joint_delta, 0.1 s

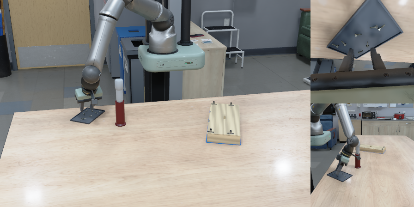R joints 43 59 -1 91 -31 50 -35, 341 -414 35, -46 -13 -88, 27 -96 0, 36. Torso joints 571. Base. Camera 2040 -420 771, -90 17 -39, 19 98 0

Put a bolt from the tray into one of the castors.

R505521498454542557533500
